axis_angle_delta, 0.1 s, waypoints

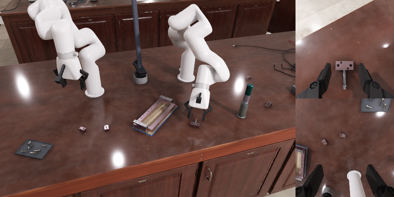R 390 -424 271, 0 0 -100, -50 -87 0, 89. L 539 170 55, 53 -36 -77, -57 -82 0, 60. Camera 1365 -339 839, -78 23 -58, 28 96 0

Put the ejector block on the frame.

right position: 0.0 0.0 0.0; rotation: -0.11 -0.99 -0.13 0.3
left position: 0.1 -0.1 -1.5; rotation: -0.49 -0.85 0.21 0.3
